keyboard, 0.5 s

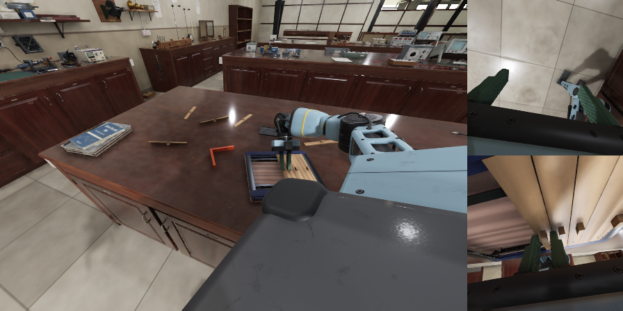R 233 497 497, 2 76 -65, 100 0 3, 17. L -440 385 -397, 0 100 0, 37 0 93, 110. Base. Head -49 41. Camera 540, 0 65 76, 100 0 0

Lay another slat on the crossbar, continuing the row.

R> r7 x1
